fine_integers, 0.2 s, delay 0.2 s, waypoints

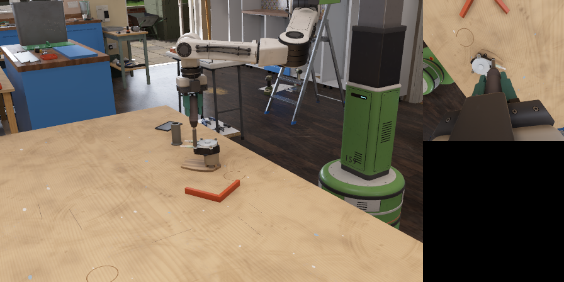R 838 37 223, 0 1 -100, 99 -16 0, 32. Base. Camera 1453 1291 645, -45 -82 -36, -87 49 -4
83820,3651,22262,-23912,-20311,-137,3193,0,0,0

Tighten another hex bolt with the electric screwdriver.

83831,3659,21726,-23909,-20343,-173,10,-6,36,-1
